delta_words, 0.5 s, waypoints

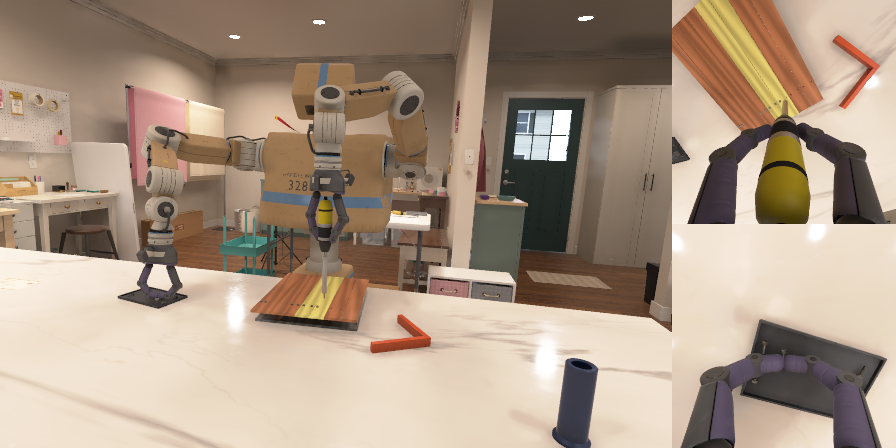R -441 373 994, -2 99 -10, -98 0 18, 0, tips 0 -8 128, 0 6 129. L -18 168 894, 0 100 1, 77 1 -64, 25, tips 0 21 145, 0 -20 146. Base. Camera 378, 1 16 99, 100 -4 0

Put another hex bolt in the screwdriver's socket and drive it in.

R up 5 near 1t500502500i500496499 L up 1 close 15t500477490i500533484 B500500500
